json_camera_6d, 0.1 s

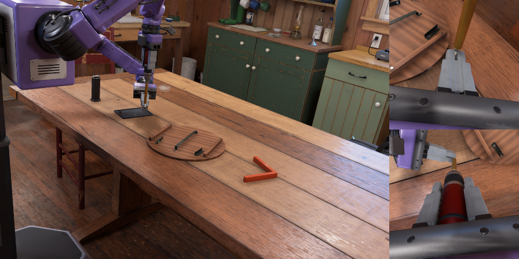R -179 -251 1505, -12 92 38, 63 37 -68, 31. L -203 -94 1584, 9 71 -69, -98 -5 -18, 2. Base. Camera 639, 12 -92 -38
{"right": {"position": [-0.179, -0.251, 1.505], "rotation": [0.767, -0.163, 0.621, 0.631, 0.368, -0.683], "gripper": 0.031}, "left": {"position": [-0.203, -0.094, 1.584], "rotation": [0.167, -0.698, -0.696, -0.982, -0.052, -0.183], "gripper": 0.002}, "base": [0.000, 0.000, 0.000]}

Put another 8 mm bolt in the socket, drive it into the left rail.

{"right": {"position": [-0.180, -0.252, 1.504], "rotation": [0.767, -0.163, 0.621, 0.631, 0.368, -0.683], "gripper": 0.000}, "left": {"position": [-0.202, -0.096, 1.584], "rotation": [0.166, -0.699, -0.696, -0.982, -0.052, -0.182], "gripper": 0.003}, "base": [0.000, 0.000, 0.000]}
